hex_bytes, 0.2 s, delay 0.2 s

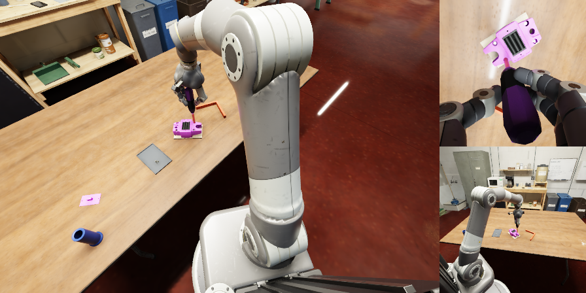R -124 535 623, -7 99 12, -84 -13 53, 21, tips 0 -23 173, 30 10 174, 0 22 179, -30 99 175. Base. Camera 723, 0 82 57, 100 0 0

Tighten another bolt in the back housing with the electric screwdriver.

800800800800800800F48800800800800800800800800800800800800800800800
